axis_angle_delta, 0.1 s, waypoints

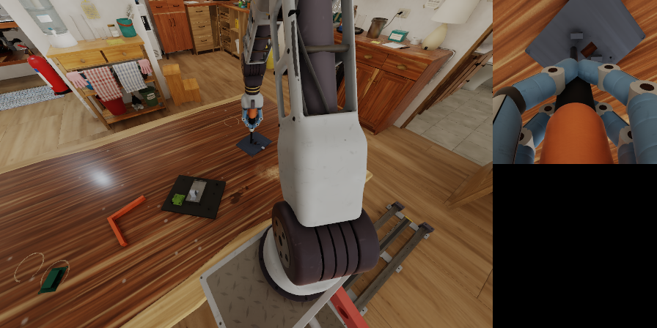R 799 -236 897, -2 0 -100, -52 -85 1, 0, tips 20 -3 146, 18 8 146, -18 6 145, -18 -6 145. Base. Head -34 50. Camera 279 147 1366, 53 -36 -77, -56 -83 0

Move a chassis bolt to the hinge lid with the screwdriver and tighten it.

position: -0.1 0.0 -0.5; rotation: 0.47 0.88 0.01 0.5; thumb: -0.2 1.1 -0.6; index: 0.0 -1.6 -0.8; middle: 0.0 -1.6 -0.8; ring: 0.0 1.5 -0.8
base: 0.0 0.0 0.0
head: 0.7 0.0
